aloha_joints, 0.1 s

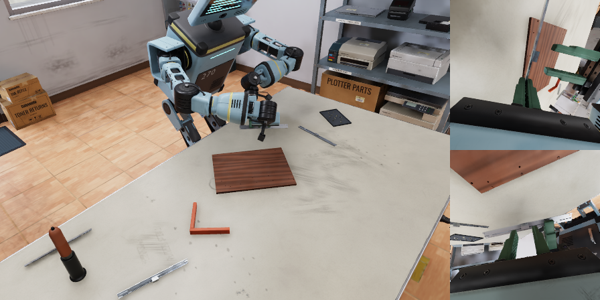R joints 116 33 -93 69 133 -88 82, 536 -140 112, -46 54 -71, -76 -64 0, 30. L joints 108 8 -94 107 38 -62 -30, 471 -148 88, 46 -53 -71, 46 -54 70, 3. Torso joints 355. Base. Camera 1254 -1104 851, -57 57 -59, 73 68 -5
[1.883, 0.145, -1.634, 1.874, 0.670, -1.081, -0.523, 0.03, 2.017, 0.577, -1.628, 1.205, 2.322, -1.530, 1.435, 0.27, 0.355, 0.000, 0.000, 0.000]

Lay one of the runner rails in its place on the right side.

[1.883, 0.145, -1.634, 1.875, 0.669, -1.081, -0.523, 0.00, 2.012, 0.580, -1.629, 1.214, 2.319, -1.521, 1.437, 0.27, 0.355, 0.000, 0.000, 0.000]
